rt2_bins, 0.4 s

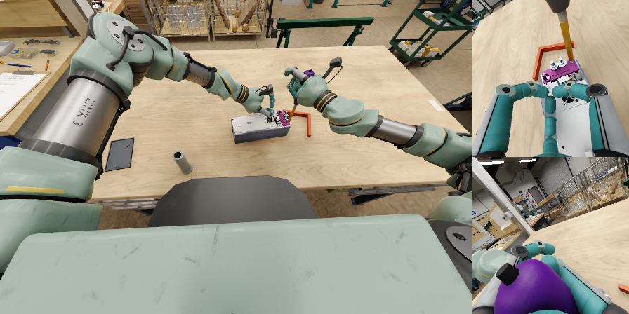R 586 -200 246, 86 50 -2, 22 -40 -89, 10, tips 0 -1 138, -14 -8 56, 18 -12 84. L 569 -175 103, 11 -80 -59, -98 -19 7, 8, tips 0 12 132, 10 -6 133, -10 -6 132. Base. Camera 92 -6 571, 49 -2 -87, -5 -100 0

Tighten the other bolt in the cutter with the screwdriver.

0 128 128 126 128 128 128 255 128 128 128 128 128 128 128 128 128 128 128 128 128 128 128 241 128 128 128 128 128 128 128 128 128 128 128 128
